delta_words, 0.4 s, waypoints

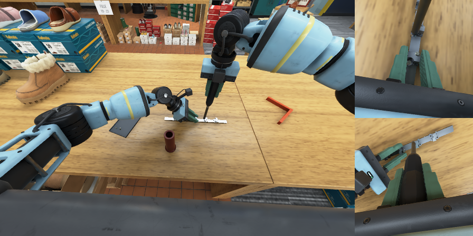R 134 316 361, -1 100 -2, 98 1 -22, 27. L 88 476 360, 74 67 -5, -7 0 -100, 19. Base. Camera 1259, 0 80 60, 100 0 0

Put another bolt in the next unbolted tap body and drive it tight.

R down 7 tipaway 0 close 27 L right 0 tipaway 0 close 19 B500500500
